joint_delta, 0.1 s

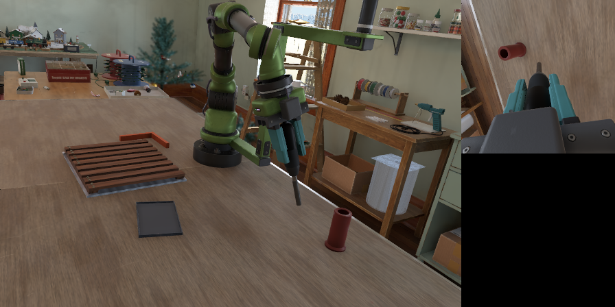R joints -52 33 27 71 -18 84 -40, 116 506 226, -30 22 -93, 95 0 -31, 31. Camera 584 1042 476, -49 -80 -36, -87 48 11

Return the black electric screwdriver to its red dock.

R447622564318378644357469
